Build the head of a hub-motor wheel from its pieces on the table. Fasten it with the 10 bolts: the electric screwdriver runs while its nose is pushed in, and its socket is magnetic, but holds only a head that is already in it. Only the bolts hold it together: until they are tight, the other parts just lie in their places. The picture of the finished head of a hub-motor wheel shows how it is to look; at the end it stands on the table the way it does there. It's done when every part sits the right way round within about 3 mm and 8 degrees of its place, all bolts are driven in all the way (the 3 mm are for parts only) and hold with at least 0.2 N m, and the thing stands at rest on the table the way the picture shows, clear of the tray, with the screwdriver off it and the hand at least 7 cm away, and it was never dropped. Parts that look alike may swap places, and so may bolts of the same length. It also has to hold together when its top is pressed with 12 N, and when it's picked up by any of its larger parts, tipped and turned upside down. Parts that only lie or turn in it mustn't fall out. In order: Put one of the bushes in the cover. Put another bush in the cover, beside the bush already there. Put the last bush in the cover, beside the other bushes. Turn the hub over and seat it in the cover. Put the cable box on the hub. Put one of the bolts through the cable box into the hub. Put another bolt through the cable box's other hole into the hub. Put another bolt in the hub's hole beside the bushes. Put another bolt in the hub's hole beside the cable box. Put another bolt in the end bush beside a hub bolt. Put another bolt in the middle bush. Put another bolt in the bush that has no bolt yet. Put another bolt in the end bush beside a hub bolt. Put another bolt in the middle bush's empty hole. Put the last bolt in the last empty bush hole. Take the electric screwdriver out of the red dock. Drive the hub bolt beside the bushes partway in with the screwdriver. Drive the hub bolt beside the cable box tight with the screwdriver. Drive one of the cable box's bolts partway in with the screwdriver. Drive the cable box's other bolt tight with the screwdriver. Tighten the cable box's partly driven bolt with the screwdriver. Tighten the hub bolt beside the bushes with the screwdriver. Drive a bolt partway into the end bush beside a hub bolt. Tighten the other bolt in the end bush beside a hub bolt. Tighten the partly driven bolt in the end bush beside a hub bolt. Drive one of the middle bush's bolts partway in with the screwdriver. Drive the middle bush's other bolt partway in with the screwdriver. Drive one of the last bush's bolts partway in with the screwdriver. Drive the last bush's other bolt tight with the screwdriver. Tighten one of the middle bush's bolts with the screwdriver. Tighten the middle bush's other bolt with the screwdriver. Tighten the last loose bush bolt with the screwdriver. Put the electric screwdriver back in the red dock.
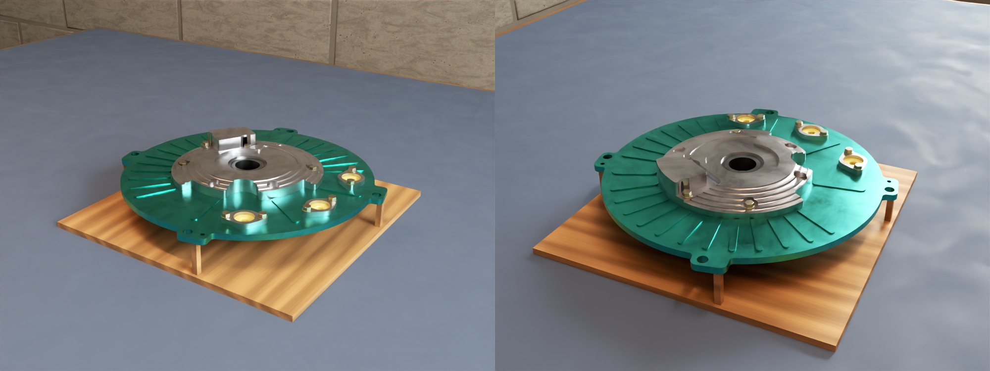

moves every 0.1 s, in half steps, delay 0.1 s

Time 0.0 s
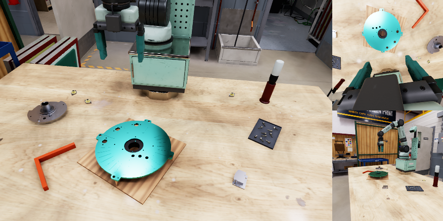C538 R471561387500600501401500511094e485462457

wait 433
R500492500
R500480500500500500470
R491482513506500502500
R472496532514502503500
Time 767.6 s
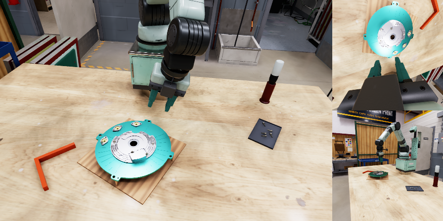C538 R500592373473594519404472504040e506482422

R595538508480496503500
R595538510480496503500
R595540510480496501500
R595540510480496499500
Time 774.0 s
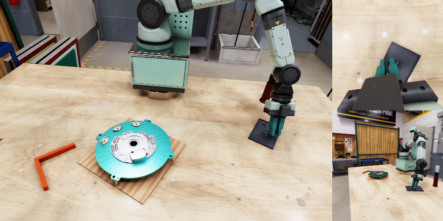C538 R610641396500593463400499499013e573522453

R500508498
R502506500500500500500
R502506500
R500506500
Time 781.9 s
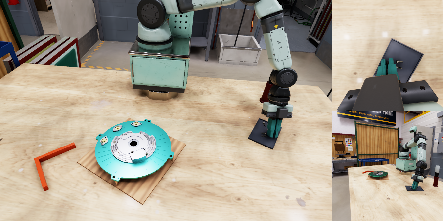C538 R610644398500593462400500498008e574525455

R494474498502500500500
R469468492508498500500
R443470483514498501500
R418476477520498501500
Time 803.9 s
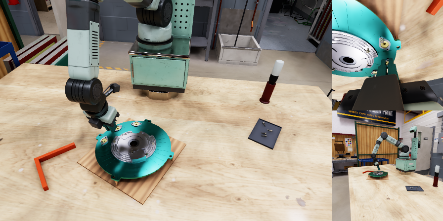C538 R455630389513593535407499537008e456505409

R498504500
R498504500
R500506500
R500506500
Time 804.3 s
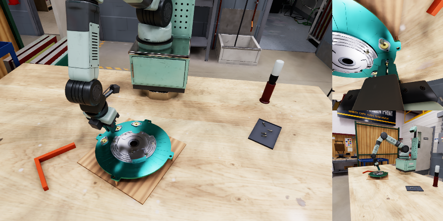C538 R455631389513593535407499537008e455506409

R500504500
R500502500
R500504500
R500504500
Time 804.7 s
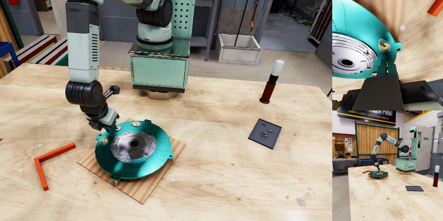C538 R455632389513593535407499537008e455506408

R500504498
R500504498
R500500500
hold
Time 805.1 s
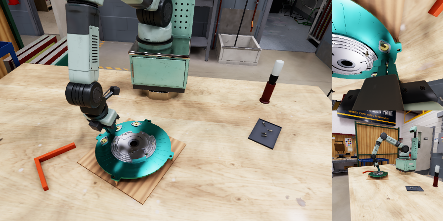C538 R455632389513593536407499537008e455507408

hold
hold
hold
hold
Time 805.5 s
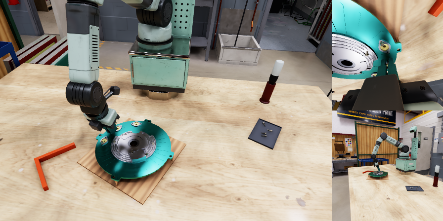C538 R455632389513593535407499537008e455507408

hold
hold
hold
hold
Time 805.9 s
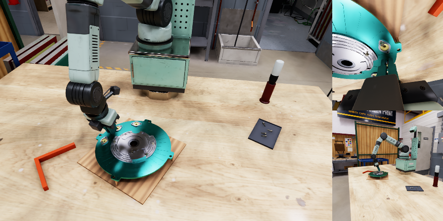C538 R455632389513593535407499537008e455507408

hold
hold
hold
R500502498
hold
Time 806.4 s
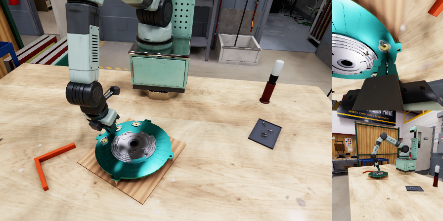C538 R455632389513593535407499537008e455507408

hold
R502502500
R502502502
hold
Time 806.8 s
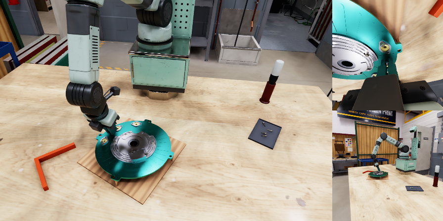C538 R455633389512593535407499537008e455507408

R500502502
R500502502502500500500
R498502502
R498502502
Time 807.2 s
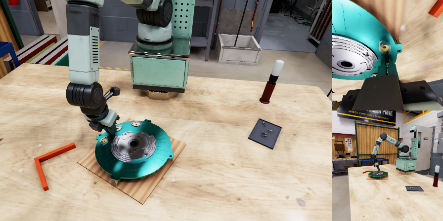C538 R455633389512593535407498537008e455507408

R498502500
R500502498
R500502498
R502502498
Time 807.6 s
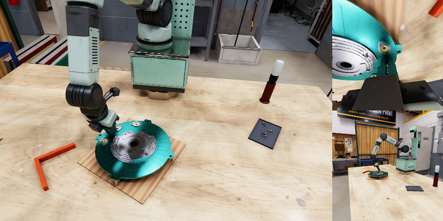C538 R455634389512593536407498537008e455508407

hold
R502502500
hold
R500502502
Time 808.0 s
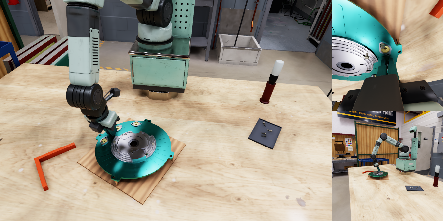C538 R455634389512593535407498537008e455508407

hold
R500504502
hold
hold
hold
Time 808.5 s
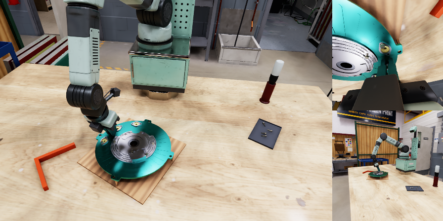C538 R455634389512593535407498537008e455508407

Re523500491
hold
hold
hold
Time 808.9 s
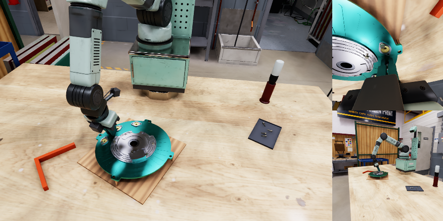C538 R455634389512593535407499537008e458508406

hold
R500504502500500500514
R500504502500500500504
hold
